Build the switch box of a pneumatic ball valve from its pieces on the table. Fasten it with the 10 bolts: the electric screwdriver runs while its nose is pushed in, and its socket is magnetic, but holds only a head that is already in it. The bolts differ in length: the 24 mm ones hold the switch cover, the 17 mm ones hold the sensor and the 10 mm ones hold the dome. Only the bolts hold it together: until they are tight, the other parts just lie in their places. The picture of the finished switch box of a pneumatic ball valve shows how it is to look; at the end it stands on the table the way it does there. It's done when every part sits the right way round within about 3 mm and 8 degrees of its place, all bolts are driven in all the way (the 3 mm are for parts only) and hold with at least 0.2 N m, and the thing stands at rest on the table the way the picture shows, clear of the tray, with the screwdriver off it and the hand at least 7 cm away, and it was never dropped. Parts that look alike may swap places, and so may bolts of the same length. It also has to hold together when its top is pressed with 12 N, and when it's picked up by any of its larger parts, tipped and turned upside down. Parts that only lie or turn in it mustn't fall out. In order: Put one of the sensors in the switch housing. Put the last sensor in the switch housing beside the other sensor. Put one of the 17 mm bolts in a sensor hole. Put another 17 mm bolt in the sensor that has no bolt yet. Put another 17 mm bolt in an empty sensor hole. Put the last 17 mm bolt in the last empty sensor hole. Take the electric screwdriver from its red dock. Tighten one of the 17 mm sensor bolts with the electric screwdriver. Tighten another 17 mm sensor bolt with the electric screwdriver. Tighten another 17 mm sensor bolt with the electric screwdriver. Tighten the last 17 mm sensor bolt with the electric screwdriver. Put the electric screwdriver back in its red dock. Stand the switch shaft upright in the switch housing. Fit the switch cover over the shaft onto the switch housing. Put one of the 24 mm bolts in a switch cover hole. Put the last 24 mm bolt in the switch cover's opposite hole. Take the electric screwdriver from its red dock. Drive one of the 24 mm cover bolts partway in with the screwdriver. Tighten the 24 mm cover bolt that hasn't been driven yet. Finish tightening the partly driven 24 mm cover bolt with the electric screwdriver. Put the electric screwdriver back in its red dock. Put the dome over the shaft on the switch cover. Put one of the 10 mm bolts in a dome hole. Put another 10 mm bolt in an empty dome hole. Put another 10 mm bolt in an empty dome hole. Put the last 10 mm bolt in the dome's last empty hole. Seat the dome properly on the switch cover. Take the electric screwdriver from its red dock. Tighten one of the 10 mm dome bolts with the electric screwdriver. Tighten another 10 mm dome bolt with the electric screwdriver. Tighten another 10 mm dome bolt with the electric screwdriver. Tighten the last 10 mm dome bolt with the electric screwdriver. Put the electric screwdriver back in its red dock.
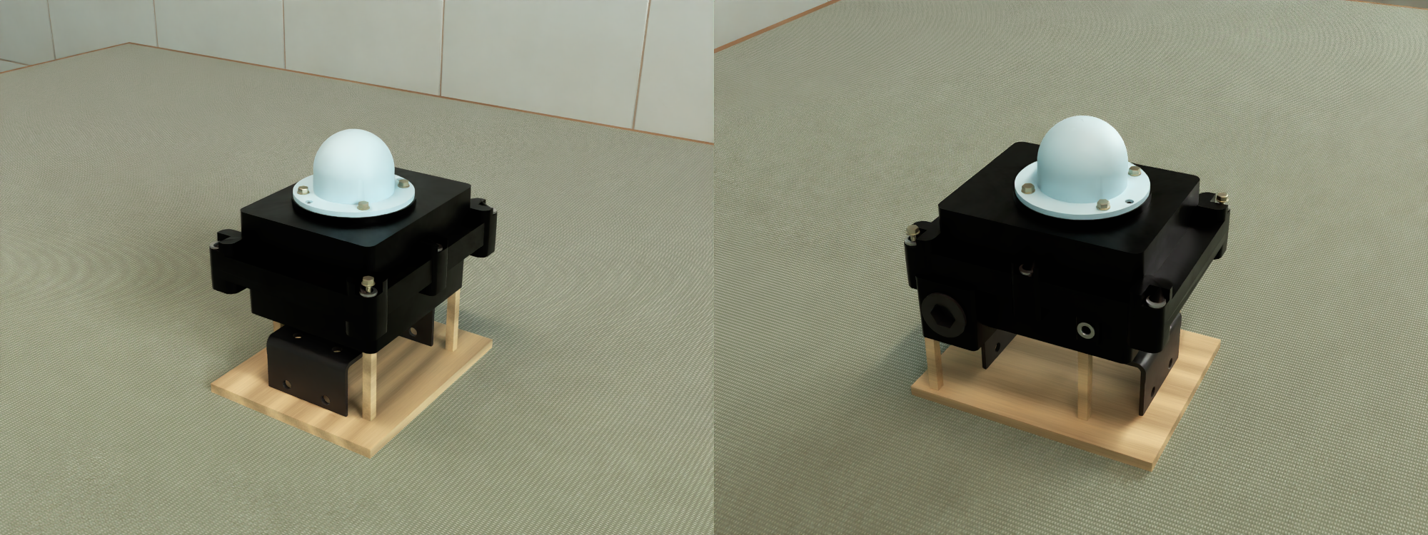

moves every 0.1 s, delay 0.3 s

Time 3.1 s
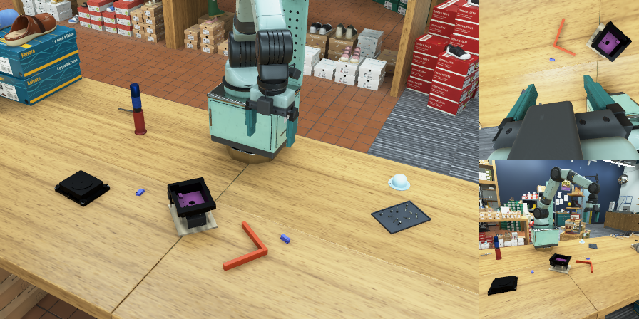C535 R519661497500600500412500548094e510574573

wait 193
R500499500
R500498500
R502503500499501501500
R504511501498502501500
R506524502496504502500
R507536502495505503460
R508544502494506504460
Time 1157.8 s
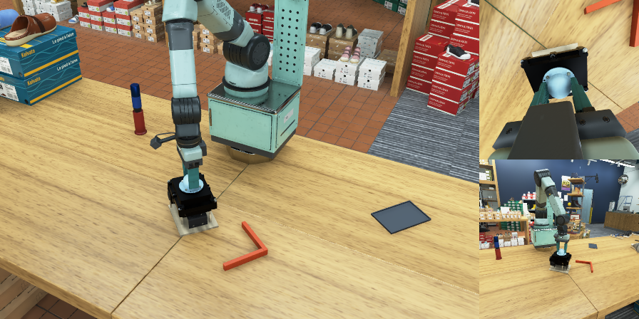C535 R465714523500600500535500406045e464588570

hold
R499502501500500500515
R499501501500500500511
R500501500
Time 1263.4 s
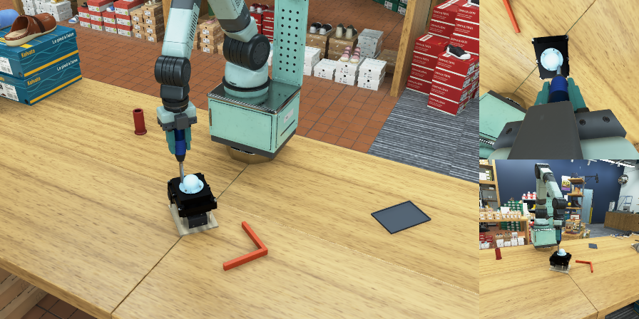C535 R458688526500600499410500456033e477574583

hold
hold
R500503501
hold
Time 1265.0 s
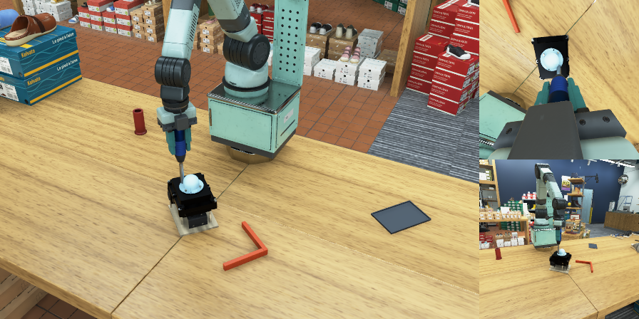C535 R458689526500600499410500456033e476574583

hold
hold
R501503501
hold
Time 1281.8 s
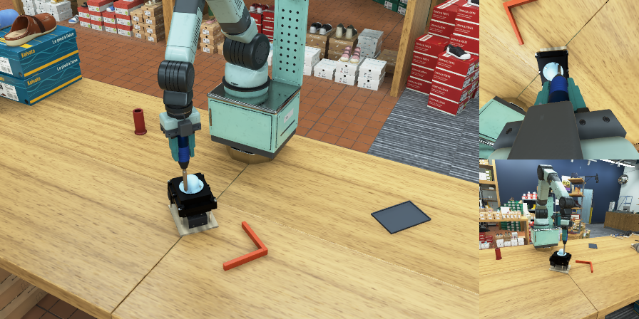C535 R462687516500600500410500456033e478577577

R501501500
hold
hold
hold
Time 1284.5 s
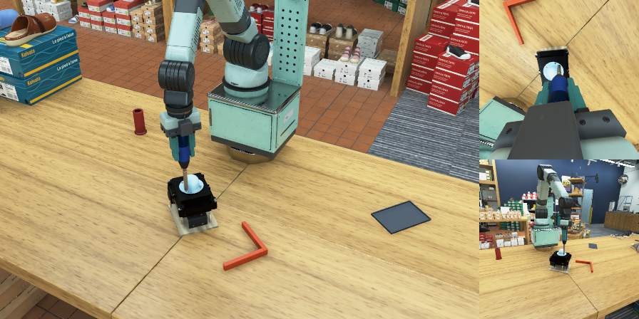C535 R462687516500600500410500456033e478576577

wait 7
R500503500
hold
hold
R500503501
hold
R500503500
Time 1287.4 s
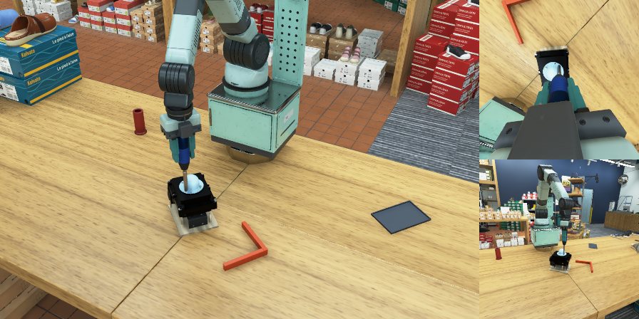C535 R462689517500600500410500456033e478577577

hold
hold
hold
hold
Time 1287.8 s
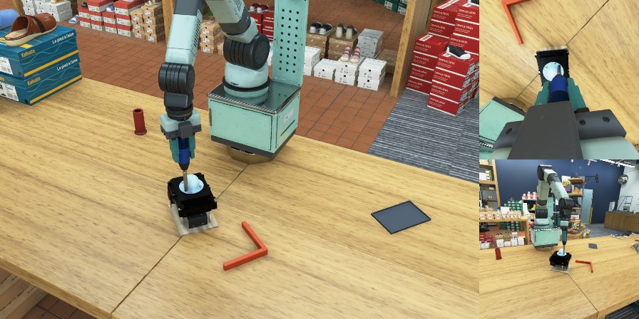C535 R462689517500600500410500456033e478577576

hold
hold
hold
R500503500
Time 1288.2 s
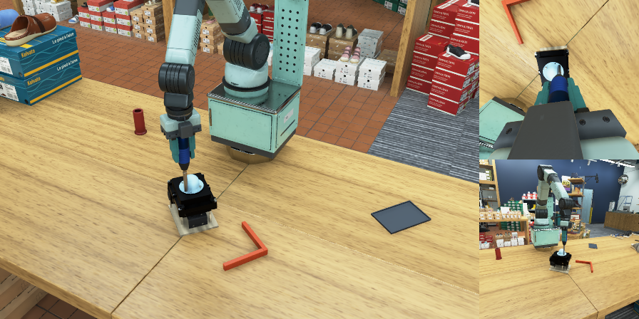C535 R462689517500600500410500456033e478577576

hold
hold
hold
R500503500
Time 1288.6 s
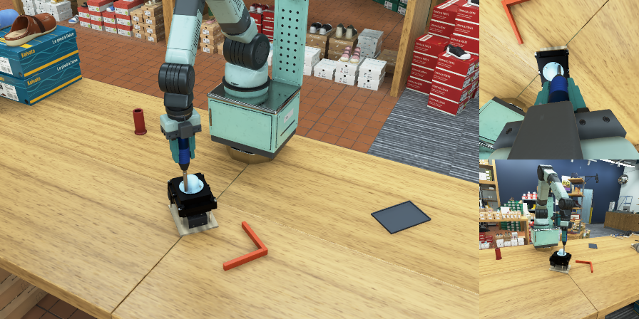C535 R462689517500600500410500456033e477577576

hold
hold
R500503500
hold
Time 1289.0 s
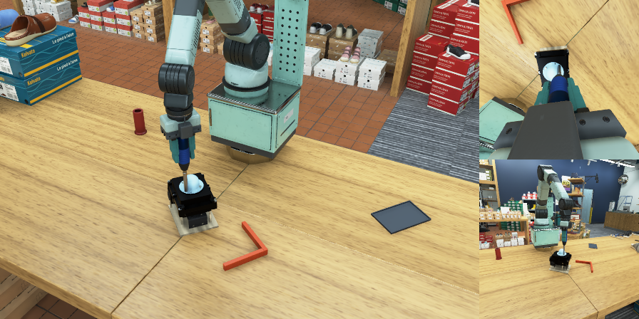C535 R462689516500600500410500456033e477577576

hold
R500503500
hold
hold
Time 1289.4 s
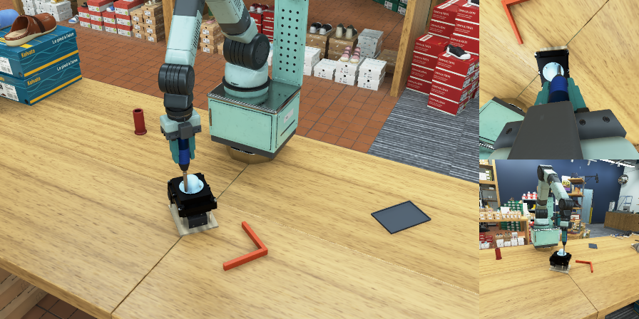C535 R462689516500600500410500456033e477577576

R500503500
hold
hold
hold
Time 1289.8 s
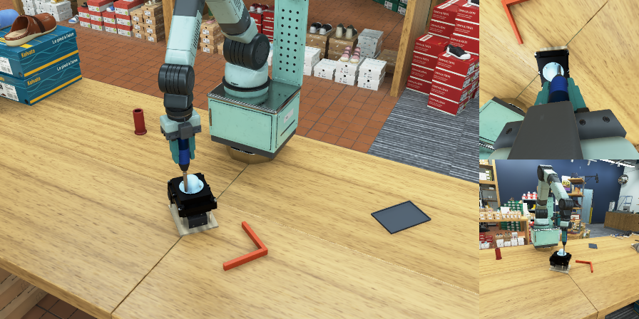C535 R462689517500600500410500456033e477577576

hold
hold
hold
hold
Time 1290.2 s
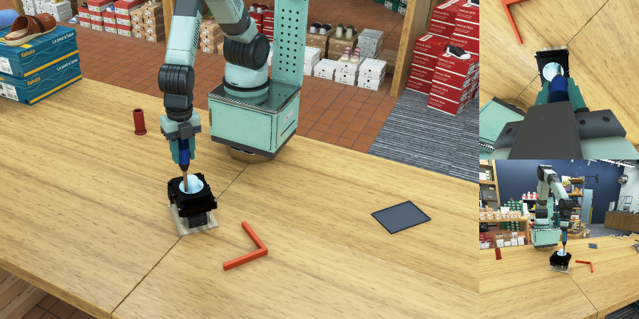C535 R462689517500600500410500456033e477577576

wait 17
R501502500
R501500500
R501497500
R500492499
R500487499
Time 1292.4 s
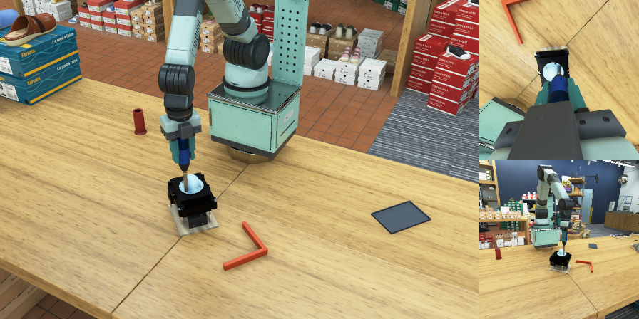C535 R462689517500600500410500456033e478577576

R500482499
R500481500500501500500
R502482501500502500500
R505484503500504500500
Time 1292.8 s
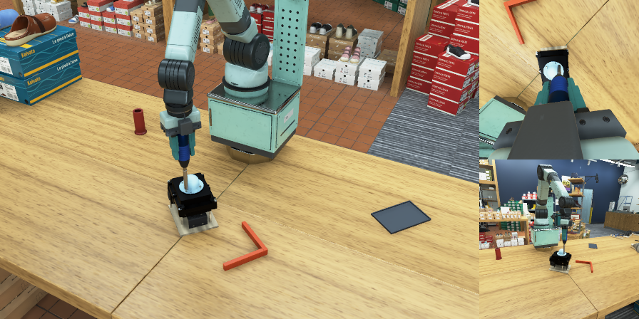C535 R462685516500600500410500456033e478576578

R508488504500507500500
R511491504500511500500
R514493505500515500500
R515494505500515500500
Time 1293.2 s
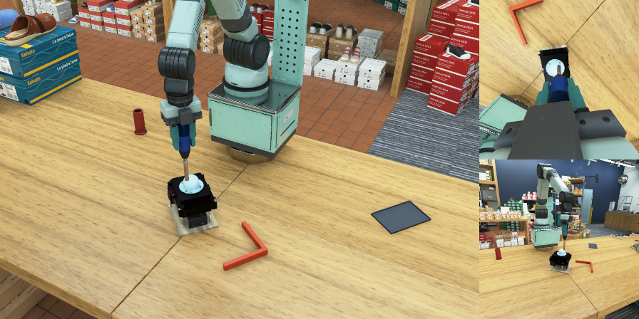C535 R463679517500600500408500460033e480573581

R514495505500514500500
R511496504500510500500
R508497503500507500500
R504498501500504500500
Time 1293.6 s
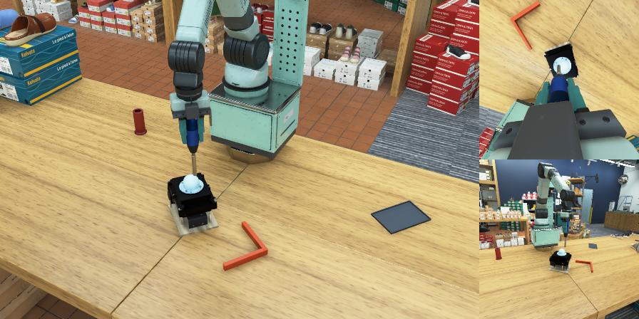C535 R470676519500600500402500482033e486570584

R501499500
hold
hold
hold
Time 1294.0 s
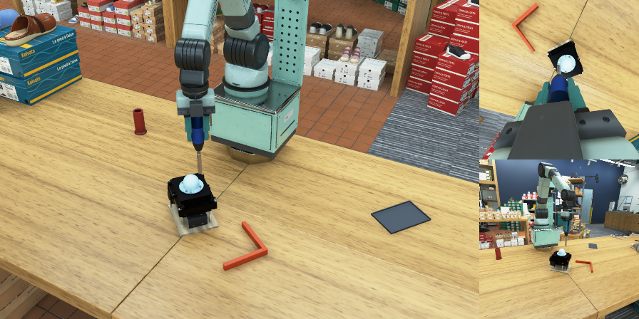C535 R472675520500600500401500489033e488570585

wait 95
R500505501
R499512501
R499520501
R499524501
R499520501
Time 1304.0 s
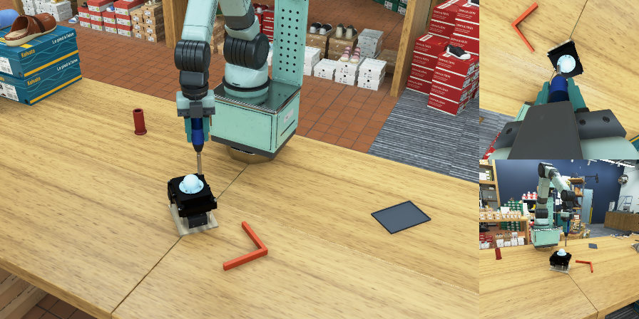C535 R472677520500600500401500489033e487570585

R499511500
R500505499
R500503500
R500502500
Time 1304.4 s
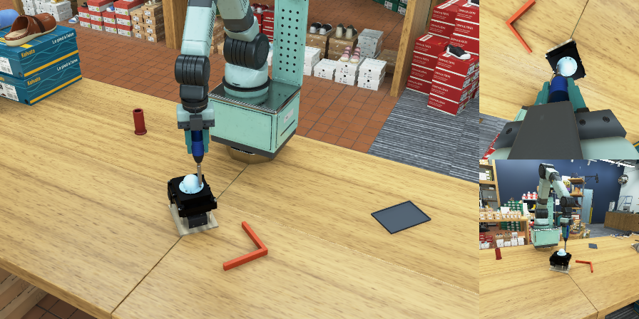C535 R471686521500600499401500489033e485573580

hold
hold
hold
hold
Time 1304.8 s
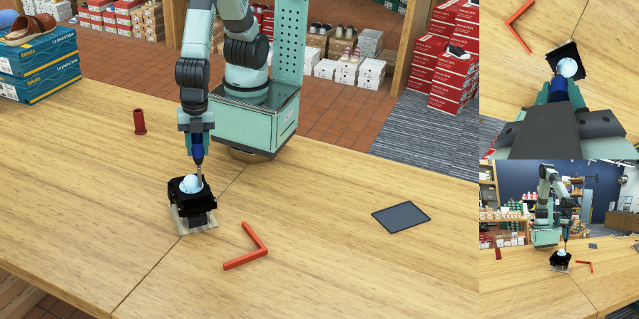C535 R472687520500600500401500489033e484573579

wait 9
R500501500
R500502500
R500503500
hold
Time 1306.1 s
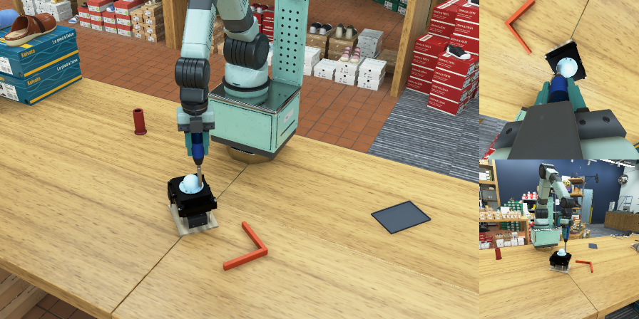C535 R472687520500600500401500489033e484573579

hold
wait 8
R500503500
hold
hold
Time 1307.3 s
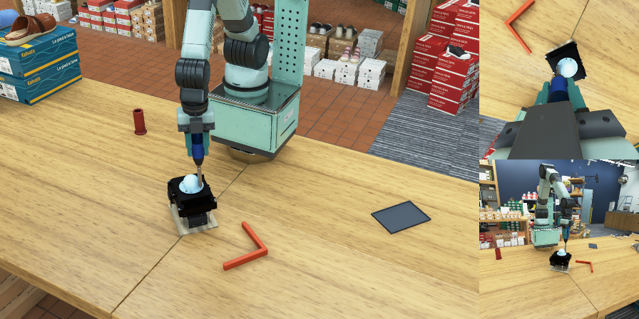C535 R472687520500600500401500489033e484573579

hold
R499502500
hold
R500503500
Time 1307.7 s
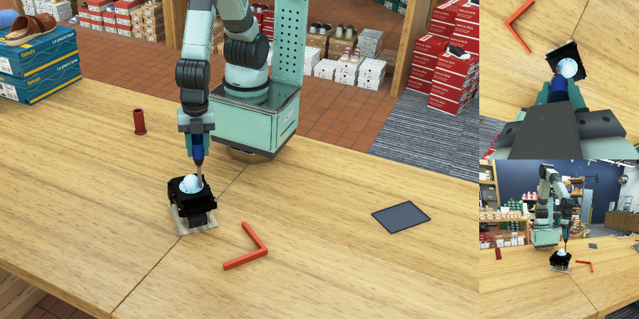C535 R472688520500600499401500489033e484573579

hold
hold
hold
hold
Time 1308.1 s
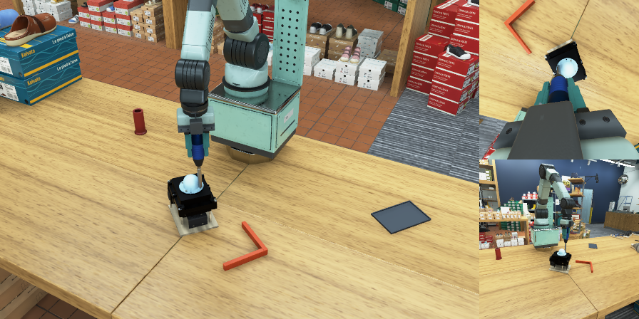C535 R472688520500600500401500489033e484574579

R500503500
hold
hold
hold
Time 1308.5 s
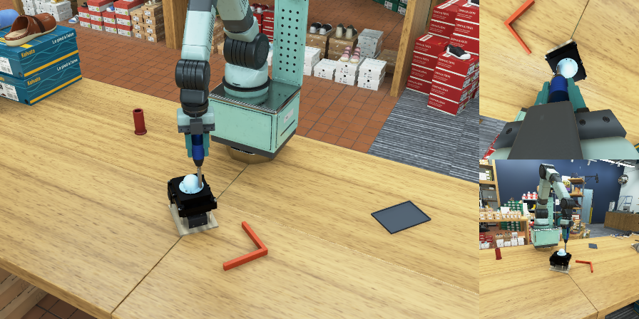C535 R472688520500600500401500489033e484574579

hold
hold
R499503500
hold
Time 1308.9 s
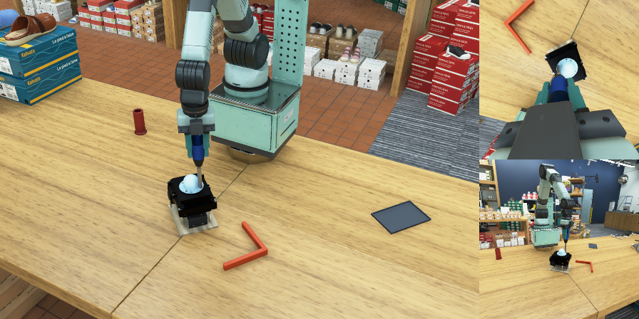C535 R472688520500600500401500489033e484574578

hold
R500502500
hold
hold
